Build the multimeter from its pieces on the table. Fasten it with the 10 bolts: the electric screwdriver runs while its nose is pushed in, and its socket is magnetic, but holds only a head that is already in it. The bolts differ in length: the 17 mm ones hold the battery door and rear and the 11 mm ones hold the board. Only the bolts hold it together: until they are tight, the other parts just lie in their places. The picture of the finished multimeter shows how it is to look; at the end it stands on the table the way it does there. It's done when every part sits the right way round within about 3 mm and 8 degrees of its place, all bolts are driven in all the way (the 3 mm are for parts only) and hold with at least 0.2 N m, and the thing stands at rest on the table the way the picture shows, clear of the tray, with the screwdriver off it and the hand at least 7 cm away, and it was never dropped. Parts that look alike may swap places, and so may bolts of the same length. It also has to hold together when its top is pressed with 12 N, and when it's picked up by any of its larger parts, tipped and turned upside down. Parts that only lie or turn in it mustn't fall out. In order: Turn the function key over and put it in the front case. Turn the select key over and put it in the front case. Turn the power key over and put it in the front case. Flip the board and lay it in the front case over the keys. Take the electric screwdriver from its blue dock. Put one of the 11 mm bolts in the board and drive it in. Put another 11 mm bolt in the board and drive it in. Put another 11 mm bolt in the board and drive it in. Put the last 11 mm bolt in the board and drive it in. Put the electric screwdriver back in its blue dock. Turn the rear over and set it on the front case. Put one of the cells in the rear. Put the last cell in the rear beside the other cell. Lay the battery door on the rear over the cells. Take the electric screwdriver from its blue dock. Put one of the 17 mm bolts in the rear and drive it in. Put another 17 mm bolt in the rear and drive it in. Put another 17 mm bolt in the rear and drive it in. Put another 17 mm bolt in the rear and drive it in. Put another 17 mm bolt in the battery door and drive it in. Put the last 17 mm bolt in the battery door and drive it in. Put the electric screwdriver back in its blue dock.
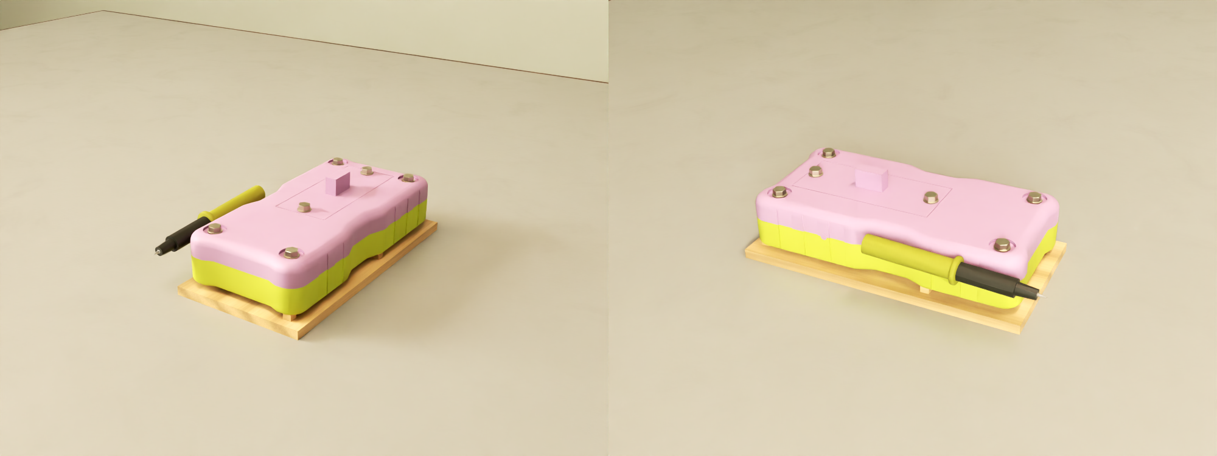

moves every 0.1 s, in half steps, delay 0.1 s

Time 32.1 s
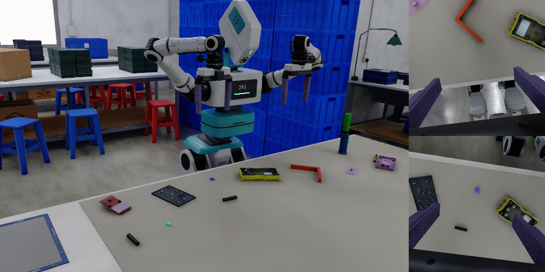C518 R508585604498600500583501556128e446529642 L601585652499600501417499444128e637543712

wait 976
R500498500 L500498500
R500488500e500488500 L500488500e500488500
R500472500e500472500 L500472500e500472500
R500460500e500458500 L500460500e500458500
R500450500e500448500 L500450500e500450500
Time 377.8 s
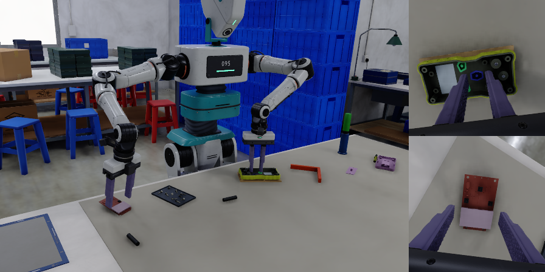C518 R425651534482598510554501584079e404557587 L557652610499600501400499494031e608546650

L500486500
hold
hold
hold
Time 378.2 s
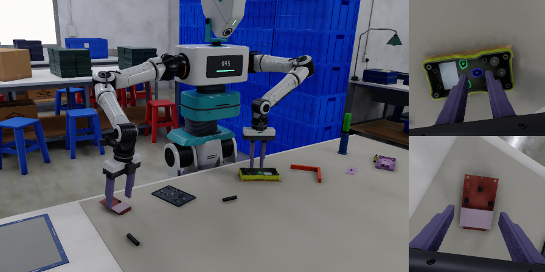C518 R425651534482598510554501584079e404557587 L557648610499600501400500494031e609543650

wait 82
R500500500500492500500
R501500497499476498500
R501500497498458494500
R500500496497438493500
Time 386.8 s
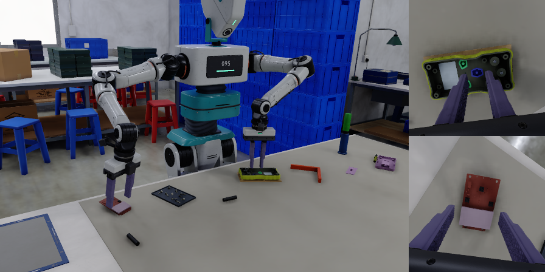C518 R425651534481598509547501588079e404557587 L557648610499600501400500494031e609544650

R500500496497424491500
R503500497498420488500
R504500499502418489500
R506500498503418490500
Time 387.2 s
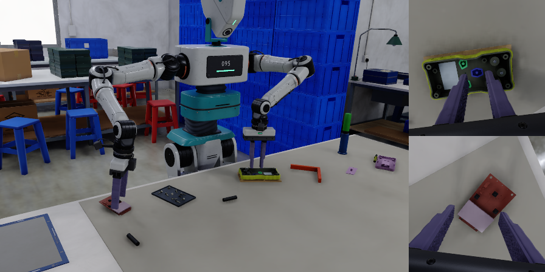C518 R425651533487599498496502600079e400553590 L557648610499600501400500494031e609544650

R506500498505418490500
R502500499505418490500
R502500499505418492500
R501500502508418493500
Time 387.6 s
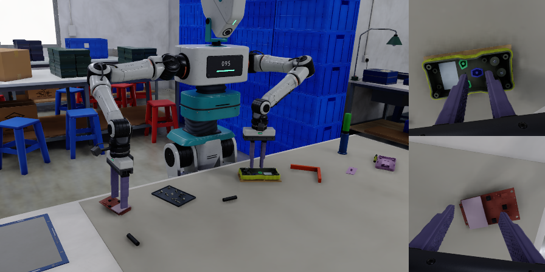C518 R425651531497600496438501578079e398550592 L557648610499600501400500494031e609544650

R501500504511418494500
R501500504509418497500
R501500502509418497500
R499500503510418498500
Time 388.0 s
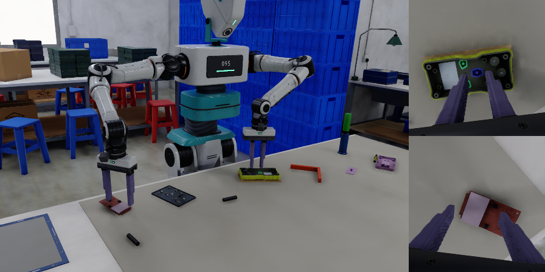C518 R426651531502600502404502527079e399552591 L557648610499600501400500494031e609544650

R499500503511418500500
R496500501510418503500
R496500501510418505500
R496500501509418507500
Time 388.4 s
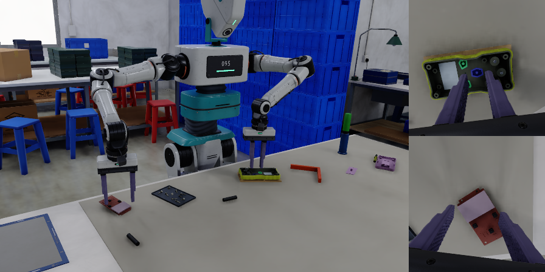C518 R427651531498599511406502465079e402556589 L557648610500600501400500494031e609544650

R496500500507424506500
R496500500506440504500
R497500499504460505500
hold
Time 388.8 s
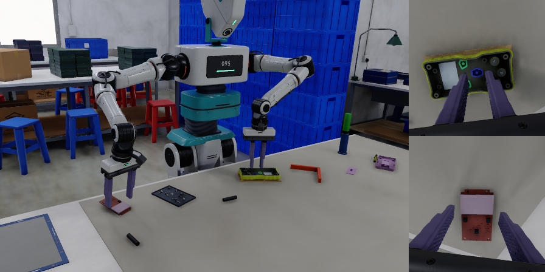C518 R427652531487598513439502421079e404558587 L557648610500600501400500494031e609544650

R500500500500496500500
hold
hold
hold
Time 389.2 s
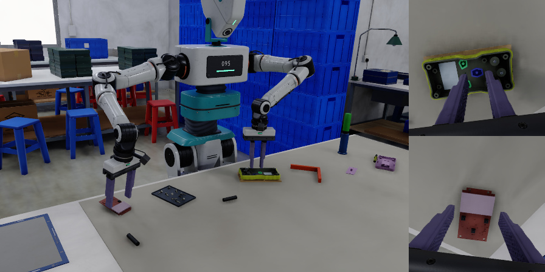C518 R427652531485598512445502416079e404558587 L557648610499600501400500494031e609544650

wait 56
R500502500
R500510500
R500518500499498498500
R500526500
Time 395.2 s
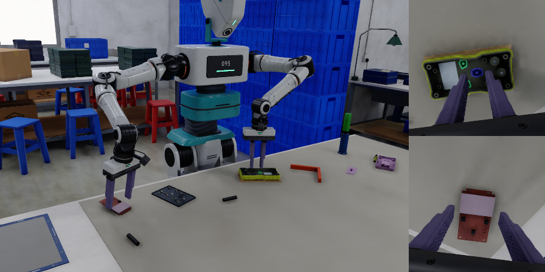C518 R427653531486598512446502416079e405558587 L557648610499600501400500494031e609544650

R502526499
R503520501
R500512500
hold
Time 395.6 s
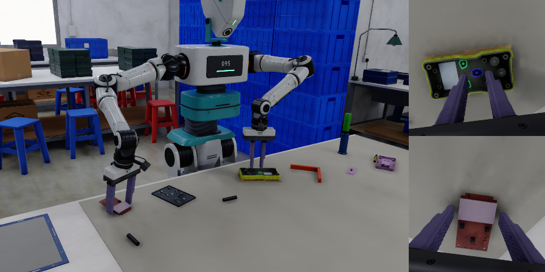C518 R427658531486598512446502416079e406560586 L557648610499600501400500494031e609544650

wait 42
R500500500500500500497
hold
hold
hold
R500500500500500500497
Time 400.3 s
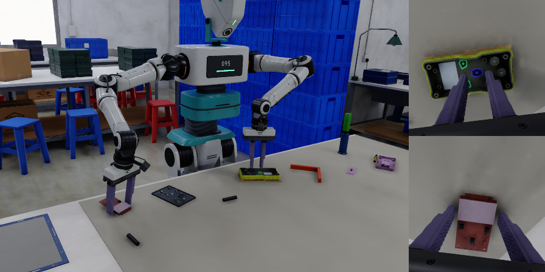C518 R427658531486598512446502416076e406561586 L557648610499600501400500494031e609544650

hold
R500500500500500500497
hold
R500500500500500500497
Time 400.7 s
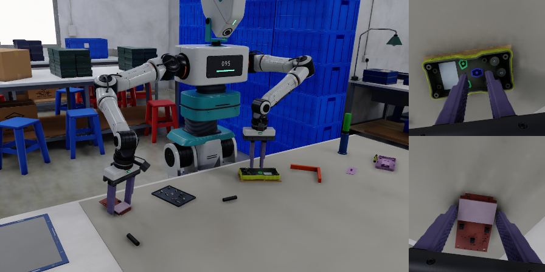C518 R427658531486598512446502416070e406561586 L557648610499600501400500494031e609544650

hold
R500500500500500500497
hold
R500500500500500500497
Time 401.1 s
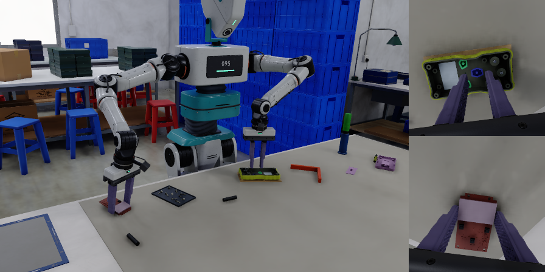C518 R427658531486598512446502416064e406561586 L557648610499600501400500494031e609544650

hold
R500500500500500500497
hold
hold
R500500500500500500497
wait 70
L500500500500500500509
R500492500 L503500501506492500500
R500480500 L506498504513482501500
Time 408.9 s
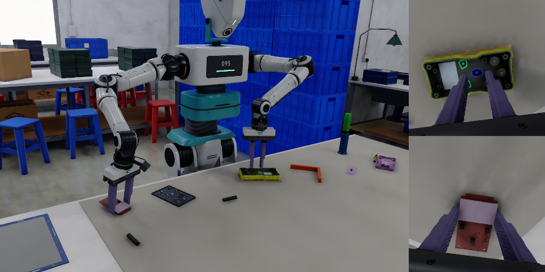C518 R427658531486598512446502416061e406561586 L557648611500600502400500493031e609544650

R503466501499498498500 L511496507523470504500
R510454503499498496500 L514494510533458507500
R532456512494492489500 L514494510536450512500
R564468523489484481500 L514492510535448515500
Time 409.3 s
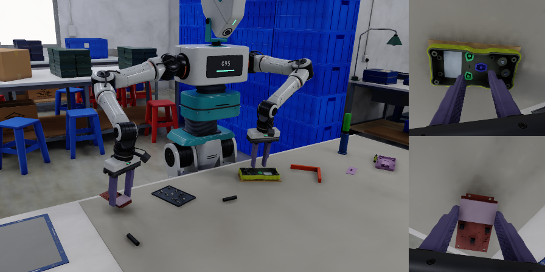C518 R429650531488599510448502415061e403557588 L559647612492598521406500467040e608547649

R587478534485480471500 L512490508533448520500
R599484538485476465500 L511490507532450522500
R605486540486474463500 L510490503529450526500
R608488543488474462500 L509490501527448526500
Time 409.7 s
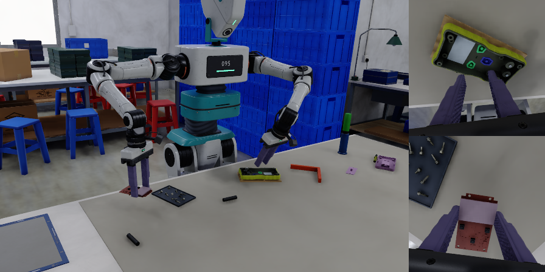C518 R448645539509600498463501407061e398548593 L561644613466587537426500433040e609555651

R608486545490474461500 L508488499524448530500
R608484545492474460500 L507486497521450533500
R608482545494474460500 L509486495517450534500
R607480548495474459500 L510486492513450536500
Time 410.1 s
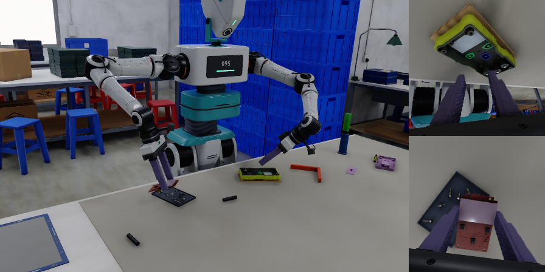C518 R472641549538592495483501402061e396544596 L563641612434569531458500409040e614564658

R607480548498474460500 L512486491509448537500e532534557
R607480548498474460500 L513486489508448538500
R608480549500474460500 L514486486504448539500
R606480550502474461500 L516484486499448539500
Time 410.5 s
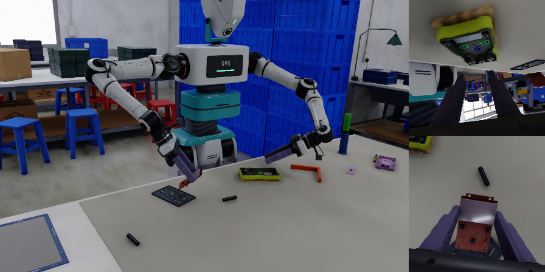C518 R496636559564577503503501400061e397547594 L566637609411545504496500400040e620571670

R606478550504474460500 L519482487495450538500
R606476550506474459500e536560470 L520482486491450540500
R602476552509474460500 L522484485488450536500
R602472550509474460500 L522484485485450533500e497540578
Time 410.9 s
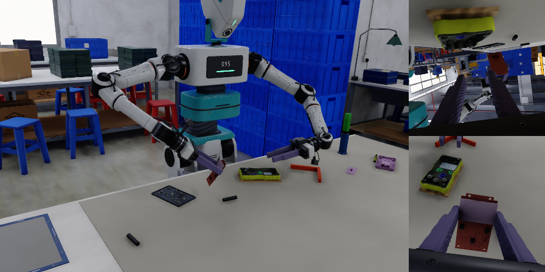C518 R519632570582554520523501403061e403559589 L571633606407517467534501406040e624581688

R599474555511474462500 L511486483486460526500
R599476553514474463500 L493494481491476516500
R597476554515474465500 L484496480495488508500
R595476554516476464500 L482498485
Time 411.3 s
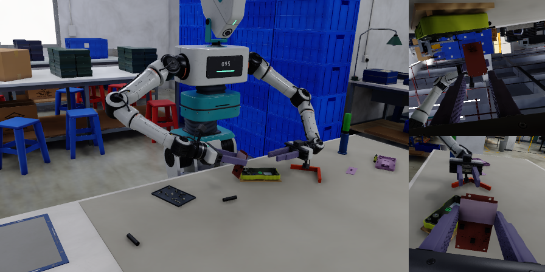C518 R541626581587526541542500409061e416577583 L572631602417498444556501417040e623589701

R587478551518478468500 L486500492
R581480545516480475500 L492500496
R562486535511488483500
R539494524504496492500
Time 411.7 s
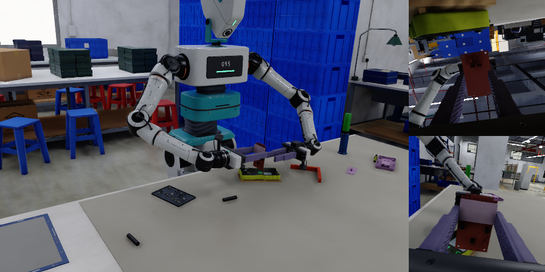C518 R560621592582501557557500418061e437594583 L570631600418497443557501418040e622590700

R516498513
R503500503500500500500
R500502500
hold
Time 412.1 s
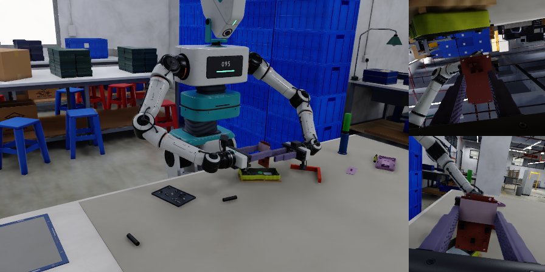C518 R563621594582499558558499418061e442597584 L570631600418497443557501418040e622590700

hold
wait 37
L494500496
L488500492
L482500487
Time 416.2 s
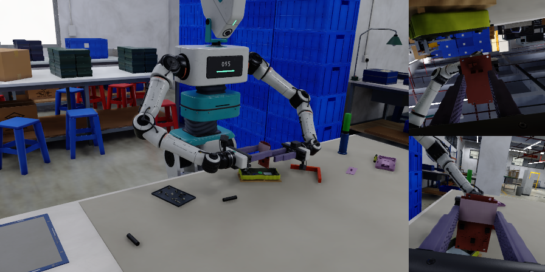C518 R563621594582499558558499418061e442597584 L569631599418497443557501418040e622590700

L482500485502502499500
L480498486
L482500487500500500500
L486500490
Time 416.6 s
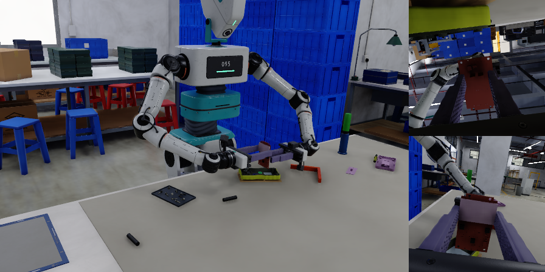C518 R563621594582499558558499418061e442597584 L565630596417498444556501417040e621591697

L489500493
hold
hold
hold
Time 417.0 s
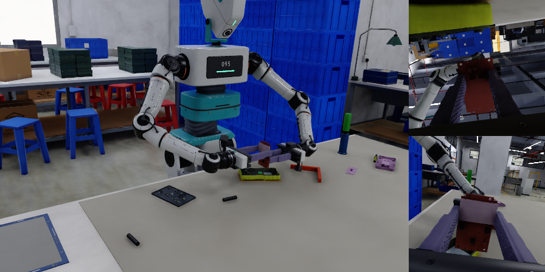C518 R563621594582499558558499418061e442597584 L563631595417498444556501417040e620592696

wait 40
L500500500500500500497
hold
hold
hold
hold
L500500500500500500497
hold
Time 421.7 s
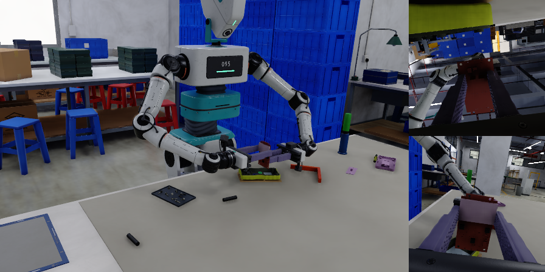C518 R563621594582499558558499418061e442597584 L563631595417498444556501417037e620592696

L500500500500500500497
hold
L500500500500500500497
hold
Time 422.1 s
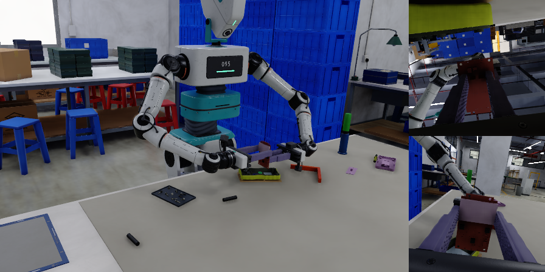C518 R563621594582499558558499418061e442597584 L563631595417498444556501417031e620592696

L500500500500500500497
hold
L500500500500500500497
hold
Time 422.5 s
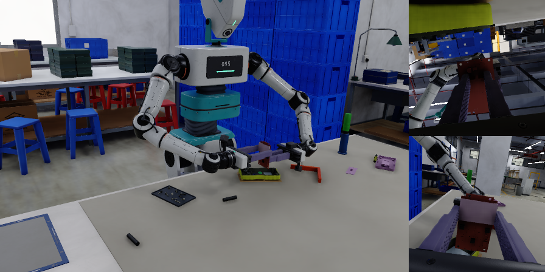C518 R563621594582499558558499418061e442597584 L563631595417498444556501417025e620592696

L500500500500500500497
hold
hold
L498500501500500500497
hold
hold
hold
hold
hold
L500500500
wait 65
R500500500500500500517
hold
hold
hold
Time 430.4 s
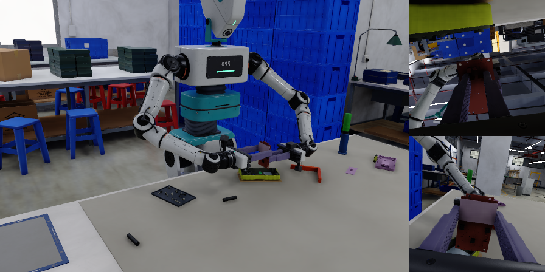C518 R563621594582499558558500418061e442597584 L563631595418498443557501418023e620592696

hold
hold
R500500500
R493500494
R483500489
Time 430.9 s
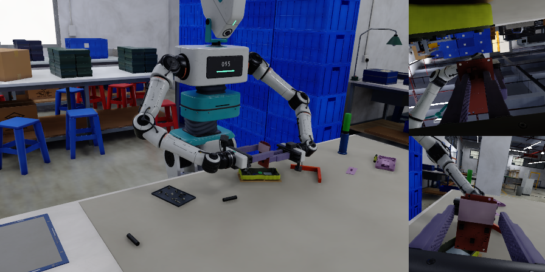C518 R563621594582499558558500418078e442597584 L563631595418498444556501417023e620592696

R470500483497500503500 L503500501
R463500480494500507500 L503500503
R458502486487500518500 L506500504504500494500
R455506493481500529500 L505500507512502485500
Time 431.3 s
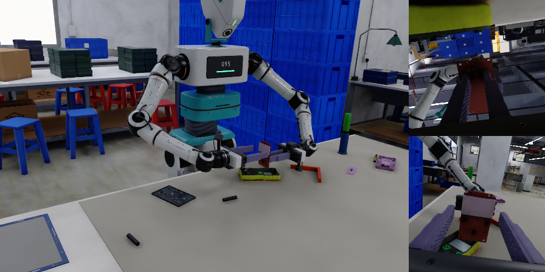C518 R556621590582504558558499418078e438594583 L564631596417498444556501417023e620592697

R452504498475500535500 L495500504519506471500
R451506501473498538500 L482500498524506461500e541420485
R451506499474498539500 L479498495527506458500
R451504499472500540500 L481500494528506455500
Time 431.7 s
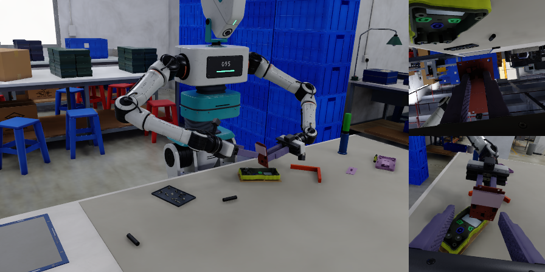C518 R546622591576536554558500419078e427579578 L561631596418526448554501416023e627580696

R449504500472500540500 L481498494528506455500
R446504499474498539500 L480494497526506456500
R447504496474498539500 L482494498526506456500
R447502496472500540500e502456489 L484494497526506454500
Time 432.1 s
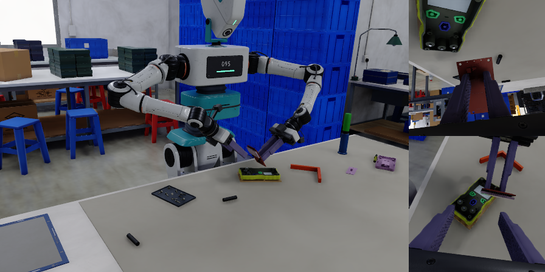C518 R535623591560567544558501419078e421565575 L556631595431561460550501414023e631556683

R445502495472500540500 L488494496526506454500
R444500493472500540500 L490494497526502454500e394360399
R445500495474500539500 L494498500524484461500
R447498494474500539500 L499502503520466469500
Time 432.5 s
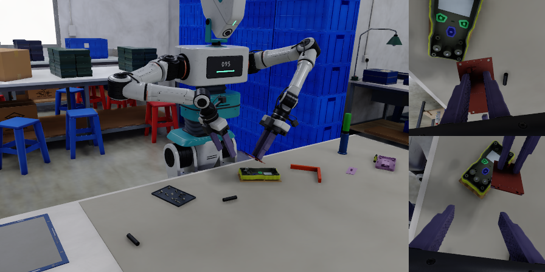C518 R524624590536589527558501418078e423557573 L553630594456586475549500413023e615525661

R456498497478500532500 L504506505515458482500
R469498497483500523500 L508510504507456491500e442464481
R473498497486500520500 L506510504504456494500e471484490
R474498499488498519500 L504508505505458496500e478490491
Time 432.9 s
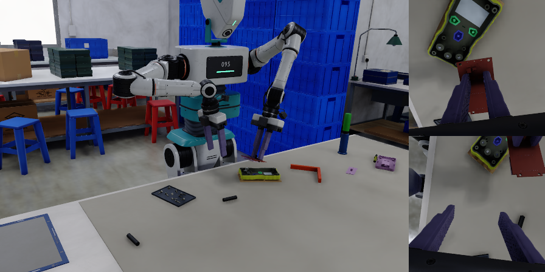C518 R515623589515598512557501418078e428554570 L554632594476593473574500433023e594509652

R476498498489498517500 L504508505506456498500e475492490
R482498498492500514500 L505510507506452498500e470494488
R484498497492500512500 L507510506506450498500e467494487
R485498499493500511500 L507512508507446497500e469498486
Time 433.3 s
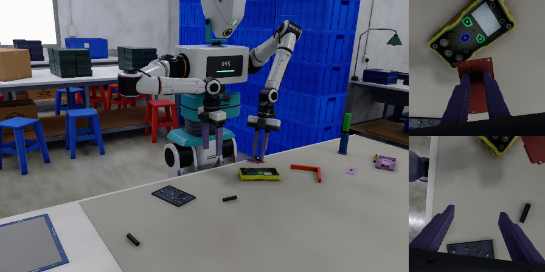C518 R510623589504600505557502418078e433553568 L556634596487595471592500461023e589507650

L509516514510432498500e484512487
L509520518513418500500e510530488
R500500500 L509520518513412501500e534548487
L507520519514410503500e548562491
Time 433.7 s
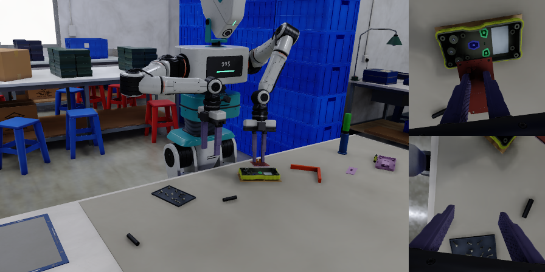C518 R509623589500600503557502418078e435553567 L559638599503597477599500514023e586510647

L507520519513410506500e556574496
L505520519511412507500e544566498
L505520519509412507500
L501520519508412510500e515530501
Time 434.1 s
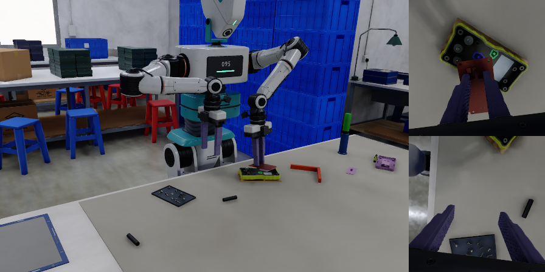C518 R509623589500600503557502418078e435552567 L561643604510599491568500574023e596524646

L500520517505412513500e529538509
R502500499498500501500 L502518516505416513500
L502514512502432510500
L499510509500452506500
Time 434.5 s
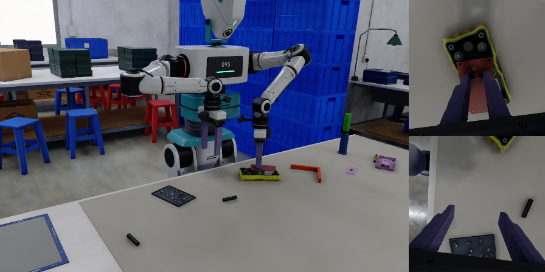C518 R509623589500600502557502418078e435553567 L562647608503600500510499600023e601531647

R498500501 L498504505501476504500
hold
hold
hold
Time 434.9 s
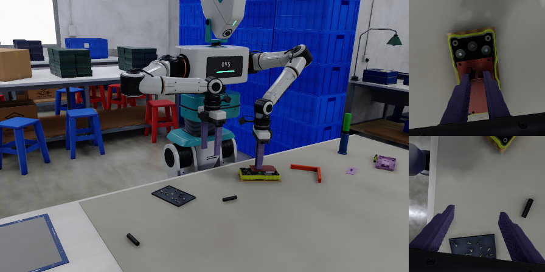C518 R509623589500600502557502418078e435553567 L562648609501600501494499600023e603532648

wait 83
L500502500
L501508502497500499500
L501512502
L500514500
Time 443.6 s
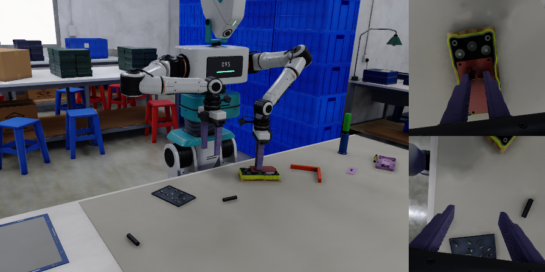C518 R509623589500600502557502418078e435553567 L562649610501600500494500600023e603532647

L501516497
L500516500
L500512500
L500510500500498500500
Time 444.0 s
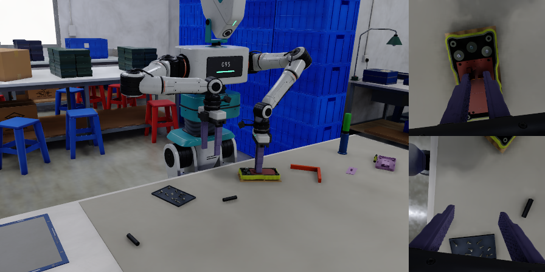C518 R509623589500600502557502418078e435553567 L562653609502600500494500600023e602535647

L502506499
L502504499
L502502499e505508502
hold
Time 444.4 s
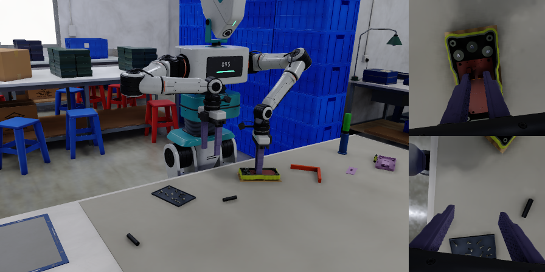C518 R509623589500600502557502418078e435553567 L562654609501600500493500600023e602536646

Le505510502
hold
hold
hold
